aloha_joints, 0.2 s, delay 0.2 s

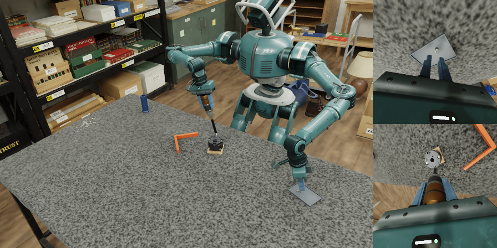R joints 94 35 -85 101 -77 84 54, 445 -77 989, -5 25 -97, 20 -95 -25, 38. L joints 81 51 -100 70 -100 83 -44, 511 430 803, -11 23 -97, -91 -41 0, 18. Torso joints 360. Base. Camera 1412 636 1671, -63 -56 -54, -63 78 -7
[1.408, 0.885, -1.745, 1.215, -1.750, 1.440, -0.766, 0.16, 1.637, 0.618, -1.483, 1.759, -1.348, 1.471, 0.941, 0.34, 0.360, 0.000, 0.000, 0.000]

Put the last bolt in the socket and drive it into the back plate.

[1.404, 0.886, -1.745, 1.218, -1.754, 1.432, -0.763, 0.16, 1.638, 0.618, -1.481, 1.759, -1.345, 1.472, 0.941, 0.00, 0.361, 0.000, 0.000, 0.000]
